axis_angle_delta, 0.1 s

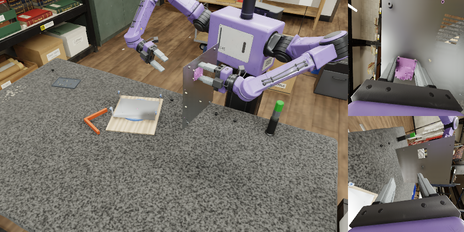R 455 -181 265, -9 93 -35, -1 35 94, 60. L 497 87 357, 12 -99 -1, 0 1 -100, 48. Base. Camera 1257 648 919, -56 -52 -65, -69 72 1

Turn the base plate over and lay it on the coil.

right position: 1.1 4.1 0.7; rotation: 0.97 0.00 -0.26 17.2
left position: -0.6 -4.0 0.3; rotation: -0.20 0.01 -0.98 3.6; gripper: 3.8
base: 0.0 0.0 0.0
